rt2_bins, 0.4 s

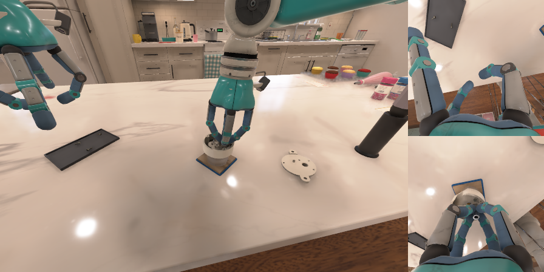R 420 -75 77, -4 8 -100, -97 23 5, 5, tips 0 -10 122, 10 0 122, 0 9 123, -9 0 123. L 401 211 169, 0 0 -100, 57 -82 0, 18, tips 0 16 111, 96 0 109, 0 -15 111, -96 0 109. Base. Head -5 35. Camera 165 -7 264, 82 -7 -58, -8 -100 0

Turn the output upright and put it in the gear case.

0 129 128 126 128 128 128 255 128 128 128 128 128 128 128 128 128 128 128 128 128 128 128 128 128 128 220 128 128 128 128 128 128 128 128 128 128 128 128 128 128 128 128 128
